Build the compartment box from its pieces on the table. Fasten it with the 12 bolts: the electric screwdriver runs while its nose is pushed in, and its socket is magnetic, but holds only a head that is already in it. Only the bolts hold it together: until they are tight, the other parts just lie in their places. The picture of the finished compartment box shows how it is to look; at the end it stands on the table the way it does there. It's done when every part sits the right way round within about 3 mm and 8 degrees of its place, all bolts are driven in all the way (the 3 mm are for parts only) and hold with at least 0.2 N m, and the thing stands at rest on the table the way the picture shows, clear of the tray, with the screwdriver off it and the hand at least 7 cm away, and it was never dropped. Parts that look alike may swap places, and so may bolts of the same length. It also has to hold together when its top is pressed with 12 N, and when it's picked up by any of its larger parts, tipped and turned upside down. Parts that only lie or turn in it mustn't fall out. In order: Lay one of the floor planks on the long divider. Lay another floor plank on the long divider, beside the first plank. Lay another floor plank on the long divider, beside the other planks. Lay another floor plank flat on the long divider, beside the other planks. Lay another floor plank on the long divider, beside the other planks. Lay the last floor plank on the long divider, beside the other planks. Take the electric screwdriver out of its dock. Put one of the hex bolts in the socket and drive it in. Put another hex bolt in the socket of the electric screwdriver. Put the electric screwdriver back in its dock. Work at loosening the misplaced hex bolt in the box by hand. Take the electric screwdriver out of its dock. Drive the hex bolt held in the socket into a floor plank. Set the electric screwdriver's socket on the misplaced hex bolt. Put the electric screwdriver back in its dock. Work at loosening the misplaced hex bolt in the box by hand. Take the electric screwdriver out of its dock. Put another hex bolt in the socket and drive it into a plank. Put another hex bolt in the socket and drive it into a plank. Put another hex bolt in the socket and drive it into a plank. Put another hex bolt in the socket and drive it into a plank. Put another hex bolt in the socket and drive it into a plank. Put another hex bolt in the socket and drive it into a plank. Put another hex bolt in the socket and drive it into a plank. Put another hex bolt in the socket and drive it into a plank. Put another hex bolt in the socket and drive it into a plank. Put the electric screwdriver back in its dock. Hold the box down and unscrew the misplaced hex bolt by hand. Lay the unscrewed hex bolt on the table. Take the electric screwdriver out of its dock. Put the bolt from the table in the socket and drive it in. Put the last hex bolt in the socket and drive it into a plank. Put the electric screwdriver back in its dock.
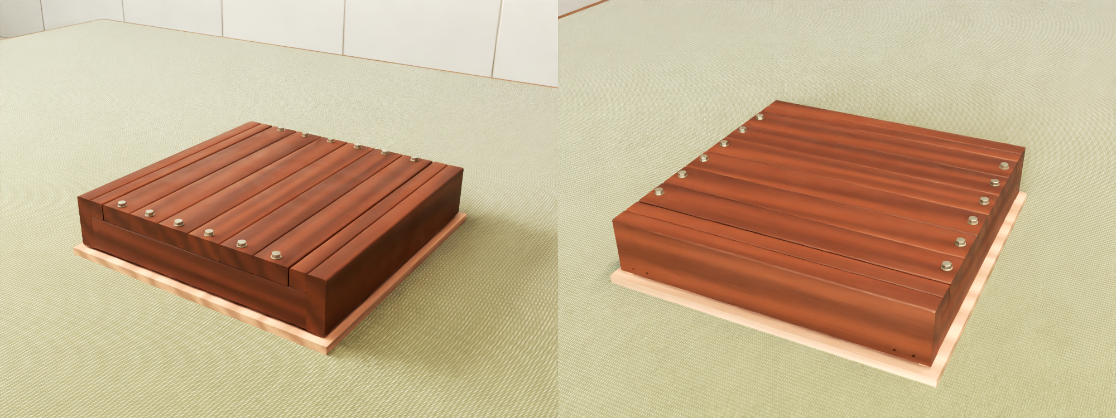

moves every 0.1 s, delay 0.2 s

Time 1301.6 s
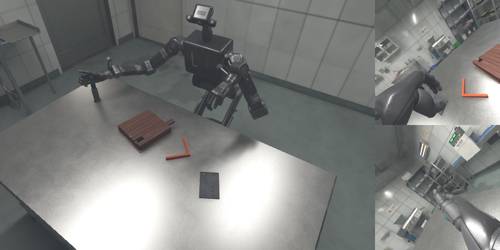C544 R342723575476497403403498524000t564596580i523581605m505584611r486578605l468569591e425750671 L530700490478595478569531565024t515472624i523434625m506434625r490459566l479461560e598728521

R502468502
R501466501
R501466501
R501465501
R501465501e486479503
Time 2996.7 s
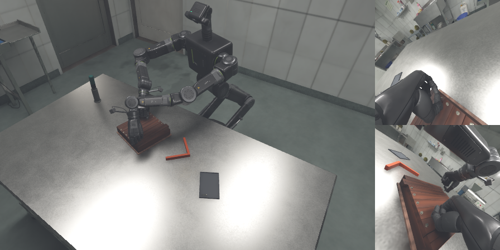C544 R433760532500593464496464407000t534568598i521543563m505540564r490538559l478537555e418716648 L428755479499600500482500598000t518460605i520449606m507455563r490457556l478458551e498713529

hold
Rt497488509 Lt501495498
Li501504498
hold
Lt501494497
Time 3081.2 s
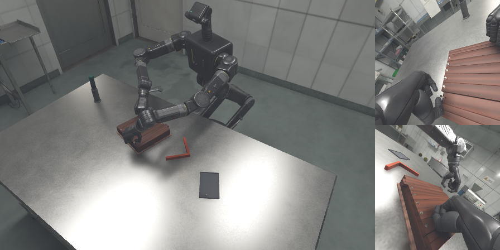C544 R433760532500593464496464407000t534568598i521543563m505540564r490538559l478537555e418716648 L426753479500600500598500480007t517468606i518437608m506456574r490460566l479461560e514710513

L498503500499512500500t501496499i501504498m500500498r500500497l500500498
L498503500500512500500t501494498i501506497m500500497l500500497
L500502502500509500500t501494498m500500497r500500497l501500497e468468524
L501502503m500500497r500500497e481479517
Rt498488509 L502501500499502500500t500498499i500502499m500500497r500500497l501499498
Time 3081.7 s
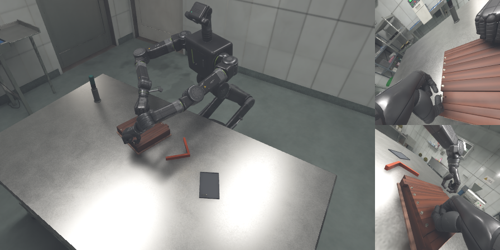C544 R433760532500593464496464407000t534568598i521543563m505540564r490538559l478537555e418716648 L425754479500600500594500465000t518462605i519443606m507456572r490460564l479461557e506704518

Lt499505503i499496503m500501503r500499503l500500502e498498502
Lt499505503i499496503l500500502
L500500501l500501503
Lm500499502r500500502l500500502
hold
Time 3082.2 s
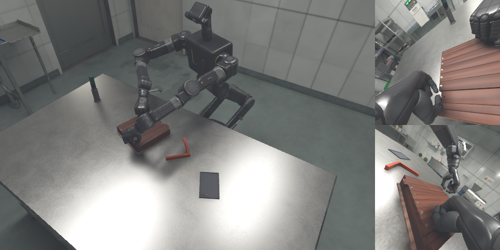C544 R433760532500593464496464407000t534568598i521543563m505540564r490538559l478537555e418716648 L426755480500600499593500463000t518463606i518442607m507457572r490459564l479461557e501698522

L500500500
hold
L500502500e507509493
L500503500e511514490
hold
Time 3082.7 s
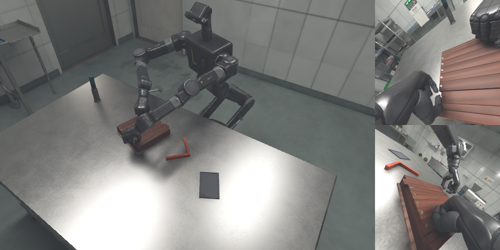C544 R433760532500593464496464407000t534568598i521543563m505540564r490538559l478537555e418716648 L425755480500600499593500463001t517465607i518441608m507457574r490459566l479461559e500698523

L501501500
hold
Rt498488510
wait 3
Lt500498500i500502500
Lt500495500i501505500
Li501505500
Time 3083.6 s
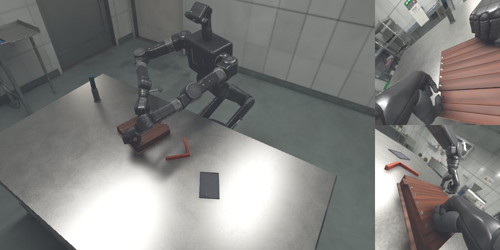C544 R433760532500593464496464407000t534568598i521543563m505540564r490538559l478537555e418716648 L425756480500600499593500463001t517465607i518441608m507456574r490459566l479461559e503701520

Lt500499500i501505500
Lt500500499i500501499
Lt500497497i500503497m500500498r500500498l500500499
Lt501494496i501505496m500500497r500500497l500500497
Lm500500497r500500497l501500497
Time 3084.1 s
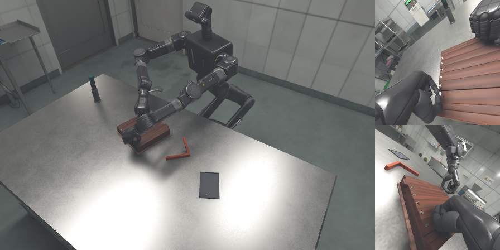C544 R433760532500593464496464407000t534568598i521543563m505540564r490538559l478537555e418716648 L425755480500600499593500463000t517462607i519446608m507456574r490459566l479461559e503701520

Lt501493496i501506497m500500497r500500497
Lm500500497r500500497l501499498
Lm500500497r500500497l500500498
Lm500500497r500500497l500500498
Lm500500497l500500498
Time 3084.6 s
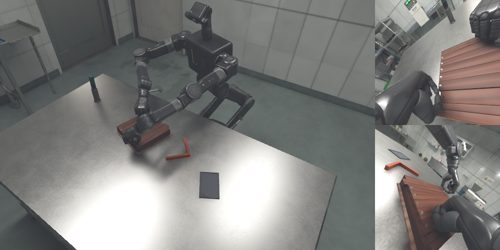C544 R433760532500593464496464407000t534568598i521543563m505540564r490538559l478537555e418716648 L425756480500600499593500463000t517462606i519446608m507456569r490459561l479460555e503701520

Lm500500497r500499497l500499498
L499500499500498500500m500500497l500499498e506507495
L499500499500493500500
Rt497488510 L501500500500488500500m500499498r500499498l500499499
L501499501500486500500
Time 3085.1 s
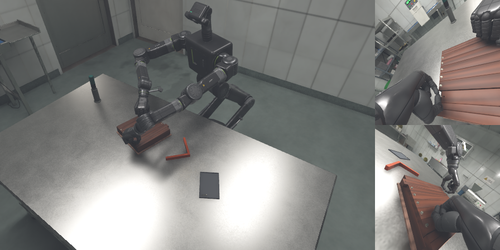C544 R433760532500593464496464407000t534568598i521543563m505540564r490538559l478537555e418716648 L425755479500600499593500463000t517462606i519446608m507456565r490459558l479460552e504702520

L500500501500483500500r499499499l500499499
L500500502500482500500r499499499
L500500502500481500500
L499500501501481501500r500499500
L500500501501481501500
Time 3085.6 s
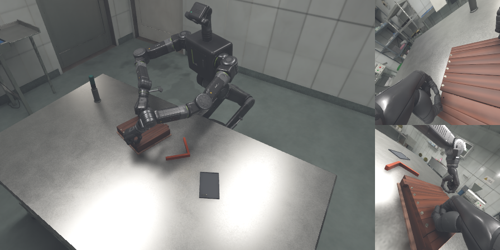C544 R434760532500593464496464407000t534568598i521543563m505540564r490538559l478537555e418716648 L426755479501600499599499489000t517462606i519446608m507455563r490458556l478458551e518713511

L500500501500480500500
Rt498488510 L500500501500480500500
L499500501500481500500
L499499501500481500500
L499499501500480499500t502493497
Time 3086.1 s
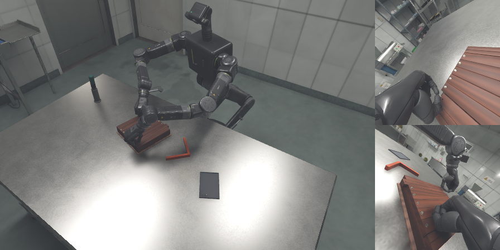C544 R434760532500593464496464407000t534568598i521543563m505540564r490538559l478537555e418716648 L426755479500600500596500527000t517462606i519446608m507455563r490457556l478458551e524716509

L500499501500480499500
L499500501500481500500
L499500501500481500500
Rt498487509 L499500501500480500500
L499500501500480499500
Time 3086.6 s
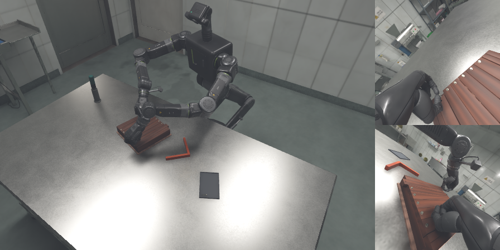C544 R434760532500593464496464407000t534568598i521543563m505540564r490538559l478537555e418716648 L427755479500600500582500558000t517462607i519446608m507455563r490457556l478458551e523717509

L499500501500481499500
L499499501500481499500
L499499501499481499500
L499499501499480500500
Rt499488510 L499499501500480500500
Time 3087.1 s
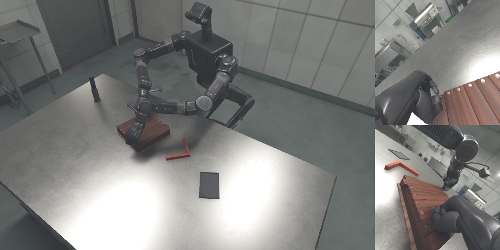C544 R434760532500593464496464407000t534568597i521542563m505540564r490538559l478537555e418716648 L427755479500600500557500582000t517462607i519446608m507455563r490457556l478458551e519717511

L499499501500480499500
L499499501500481499500
L499499501500481499500e483492512
L499499501500481500500
L499499501500480500500
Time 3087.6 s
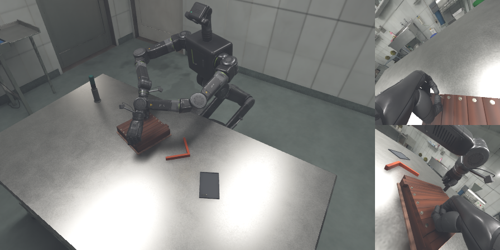C544 R433760532500593464495464407000t534568598i521542563m505540564r490538559l478537555e418716648 L427755479500600500526500597000t517462607i519446608m507455563r490457556l478458551e512716516

Rt498489510 L499499501500480499500
L499499501500481499500
L499499501500481499500
L499500501500480500500i502507495
L500500502500484500500
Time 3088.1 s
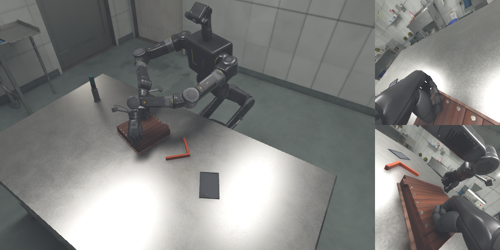C544 R433760532500593464496464407000t534568598i521543563m505540564r490538559l478537555e418716648 L427755480500600500492500600000t517462607i519446608m507455563r490457556l478458551e502712523

L500499502500491499500
hold
Li500507496
hold
hold
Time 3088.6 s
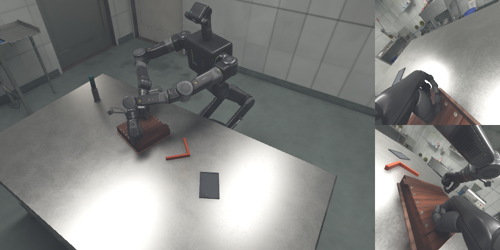C544 R433760532500593464496464407000t534568598i521543563m505540564r490538559l478537555e418716648 L427755480500600500473500596000t517462607i521446608m507455563r490457556l478458551e494707532

Rt498488509
L501498501
hold
L500498501
L500498500t500494497i500505498
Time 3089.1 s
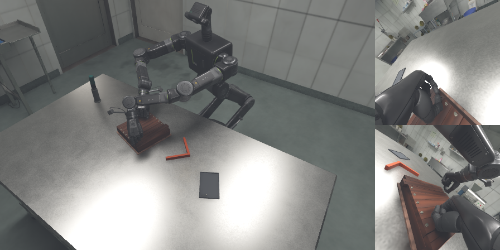C544 R433760532500593464496464407000t534568598i521543563m505540564r490538559l478537555e418716648 L427755480501600500474500596000t518460606i520448607m507455563r490457556l478458551e494707532

hold
L501501500t501494497
Rt498488510
Li501505497
Lt501493497
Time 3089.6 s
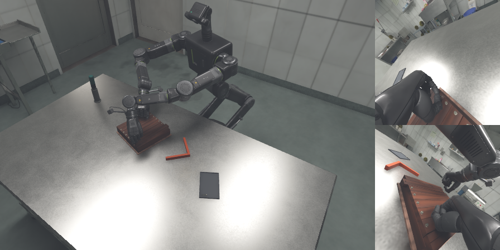C544 R433760532500593464496464407000t534568598i521543563m505540564r490538559l478537555e418716648 L427755480501600500474500596000t517459606i519449607m507455563r490457556l478458551e494706532

hold
hold
L500498499500503500500t501497497i501503498m500500502r500501501l500501501
L500496499500506500500t500503500i499496500m499500504r500502503l501501503
L500495499500513500500t500509501i498490501m499500507r500503507l501502507
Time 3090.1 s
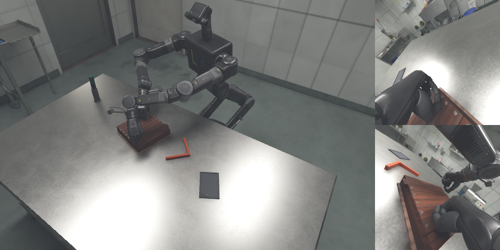C544 R433760532500593464496464407000t534568598i521543563m505540564r490538559l478537555e418716648 L427755480501600500474500597000t517459606i519449607m507455563r490457556l478458551e494707532

L501496499500520500500t500509501i498490501m500502506r500501505l500501505
L501497499501528500500m500500503r500500503
L501499500501533500500m500500502r500500502l500500502
L500499499500535501500i500499500m500500502r500500502
L499499499500535501500m500500502r500500502
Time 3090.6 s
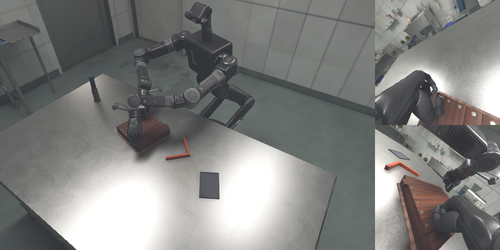C544 R433760532500593464495464407000t534568598i521543563m505540564r490538559l478537555e418716648 L427753480501600500508500600006t517468606i518438608m506456570r490459563l478460557e504712522

L499499499501535500500m500500502r500500502l500500501e526503481
L499500500501535500500m500500502
L500499499501535501500
L500499499501534501500m500500501l501500501
L500499499500535500500
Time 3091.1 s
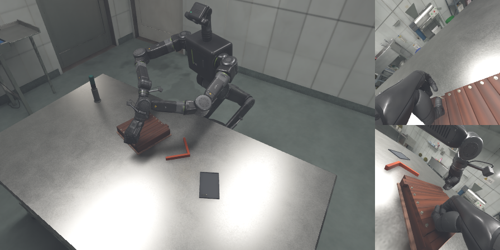C544 R433760532500593464496464407000t534568598i521543563m505540564r490538559l478537555e418716648 L426753480501600500565500576007t517469606i518437608m506456573r490460566l478461559e518716512

L500499500500535500500
L500499499501535500500
L499499499501535501500
L499499499500533501500
L500499499500530500500
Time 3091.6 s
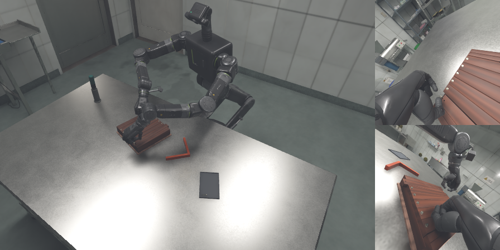C544 R433760532500593464496464407000t534568598i521543563m505540564r490538559l478537555e418716648 L426752479501600500597499523007t517469606i518437608m506457574r490460566l479461560e523716509

Rt497487510 L500499499500524500500
L499500500500517500500
L500500500499509500500
hold
L501500500500501500500
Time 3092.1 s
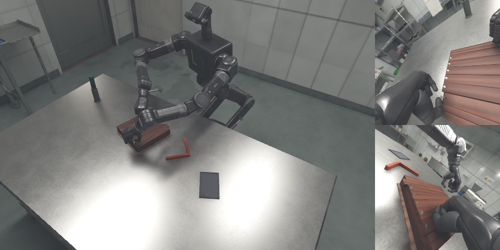C544 R434760532500593464496464407000t534568598i521543563m505540564r490538559l478537555e418716648 L425752479500600500598500481007t517469606i518437608m506457574r490460566l479461560e515711512

hold
L500499500
Rt498488510
hold
hold
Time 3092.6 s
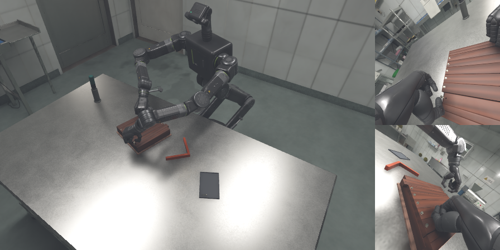C544 R434760532500593464496464407000t534568598i521543563m505540564r490538559l478537555e418716648 L425752479500600500598500479007t517469606i518437608m506457574r490460566l479461560e514710513

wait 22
Rt499488509
hold
hold
hold
Rt498488510
hold
Lt500499500i500501500
L500502500500503500500
L499504500500509500500t500497499i500503499m500500499r500500499l500500499
L499505501500511500500t501494497i501506497m500500497r500500497l500500497
L499504500499509500500t501493497i501507497m500500497
L501504500499507500500m500500497r500500497l501500497e475474520
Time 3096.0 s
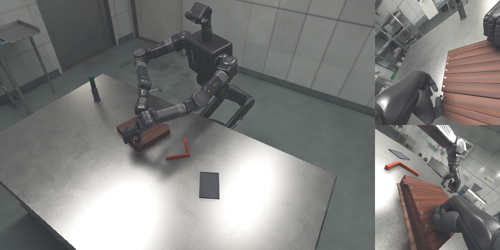C544 R433760532500593464495464407000t534568598i521543563m505540564r490538559l478537555e418716648 L425753479500600500597500474005t517467606i518438608m506457574r490460566l479461559e511709514

L501503501500505500500t500497499m500500497r500500497l501500498e484483513
L501503503t500498500i500502500m500500497l500500498
Lm500500497r500500497l500500498
L501500499t499505503i499496503m500500503r500500503l500500502
R500517503
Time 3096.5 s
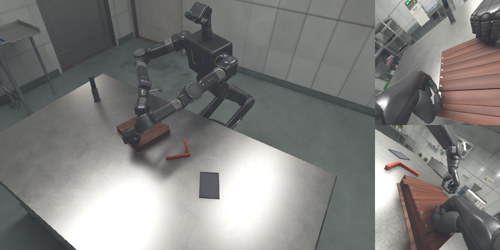C544 R433760532500593464496464407000t534568598i521543563m505540564r490538559l478537555e418716648 L425756480500600500593500463000t518460603i519445605m507457568r490460561l479460555e503702520

L501501500r500500504e501501500
Lt500503502m500500502r500500502l500500502
Lm500500502r500500502
Lm500500502r500500502l500500502
Lm500500502
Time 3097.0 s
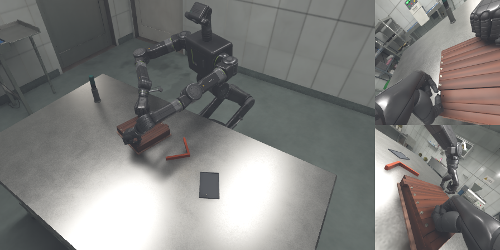C544 R433760532500593464495464407000t534568598i521543563m505540564r490538559l478537555e418716648 L426756479500600500593500463000t517465606i518442608m507457572r490460564l479460557e504702520

Lt500499500
hold
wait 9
L500499501
hold
L500499501
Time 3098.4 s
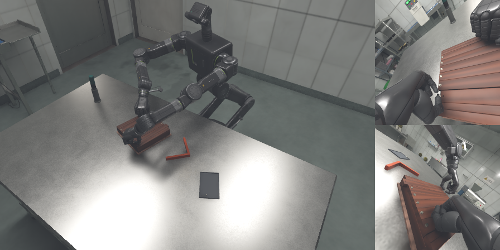C544 R433760532500593464495464407000t534568598i521543563m505540564r490538559l478537555e418716648 L426756479500600500593500463000t518464607i518441608m507457574r490460566l479460559e504702520

hold
hold
L500500500
hold
hold
hold
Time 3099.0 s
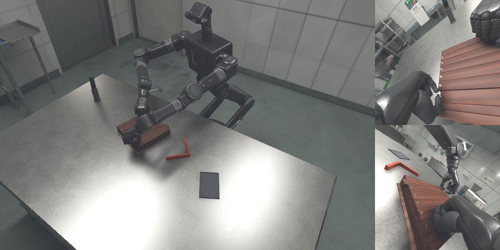C544 R433760532500593464495464407000t534568598i521543563m505540564r490538559l478537555e418716648 L425756480500600500593500463000t518464607i518441608m507457574r490460566l479460559e504702520

hold
Lt500496500i501505500
hold
Lt500501500i501505500
Rt498488510 Lt500501499i500501499
Lt500498498i500502498m500500499r500500499l500500499
Lt500495497i500504497m500500497r500500497l500500497
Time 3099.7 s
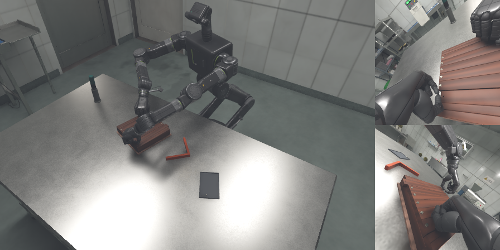C544 R434760532500593464496464407000t534568598i521543563m505540564r490538559l478537555e418716648 L425756480500600500593500463000t518463607i519446608m507457574r490460566l479460559e504702520

Lt501495497i501504498
Lt501494497i501505498m500500497r500500497l500500498
Lm500500497r500500497l501499498
Lt501493497i501506497m500500497r500500497l501499498
Lm500500497r500500497l500499498
